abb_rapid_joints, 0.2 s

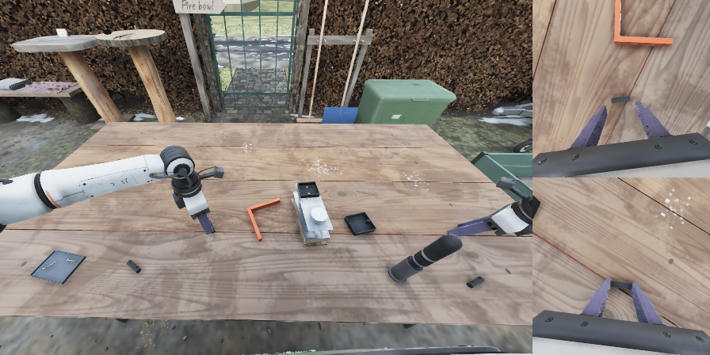R joints 72 79 -104 54 -59 54 -57, 410 -664 24, 24 9 -97, 35 -94 0, 48. L joints 75 39 -93 95 -102 79 -4, 470 183 52, 0 0 -100, -87 -49 0, 66. Torso joints 373. Base. Head -3 46. Camera 150 -4 582, 69 -4 -72, -5 -100 0
T_ROB_R: MoveAbsJ [72.1,79.0,-104.5,54.0,-58.6,53.6,-57.1], vmax, fine, tool0;
T_ROB_R: g_MoveTo 48.0;
T_ROB_L: MoveAbsJ [75.4,38.7,-92.9,94.5,-102.3,79.0,-3.6], vmax, fine, tool0;
T_ROB_L: g_MoveTo 66.5;
Set_torso [372.5];
Set_base [0.0,0.0,0.0];
Set_head [-2.9,46.1];

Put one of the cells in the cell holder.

T_ROB_R: MoveAbsJ [74.5,80.8,-103.9,57.0,-61.9,55.2,-54.2], vmax, fine, tool0;
T_ROB_R: g_MoveTo 43.2;
Set_head [-2.8,46.1];
